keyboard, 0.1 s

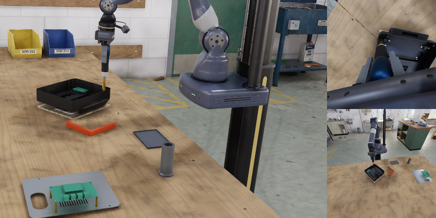R -208 461 1870, -3 100 0, -9 0 -100, 35. Base. Camera 664, 3 33 94, 100 -8 0

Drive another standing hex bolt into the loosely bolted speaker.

> f1 w1 x35
